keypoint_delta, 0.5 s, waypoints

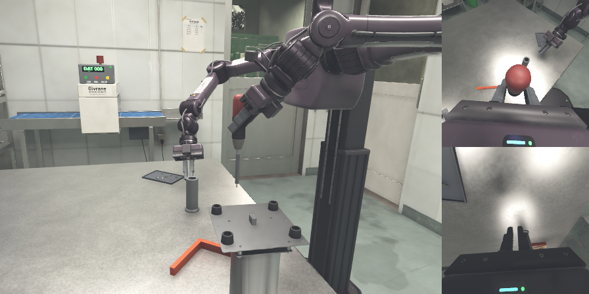R -108 390 1040, 7 79 -61, 99 -13 -5, 9. L 46 136 727, -55 75 38, 56 -1 83, 34. Base. Camera 447, 1 25 97, 100 -3 0

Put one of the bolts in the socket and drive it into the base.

R412477536482546613487548590 L531449408456499436503499486 B500500500
